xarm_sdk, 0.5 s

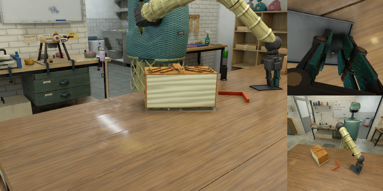R 790 196 27, 6 14 -99, 50 85 15, 21. Base. Camera 1552 -1230 387, -79 54 -29, 56 83 -1
arm.set_servo_cartesian([790.4, 195.6, 27.3, 171.5, -1.0, 149.5])
arm.set_gripper_position(163)
base.move(0.0, 0.0, 0.0)

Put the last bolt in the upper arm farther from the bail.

arm.set_servo_cartesian([790.5, 201.0, 23.0, 178.8, -1.0, 150.0])
arm.set_gripper_position(81)
base.move(0.1, 0.0, 0.0)
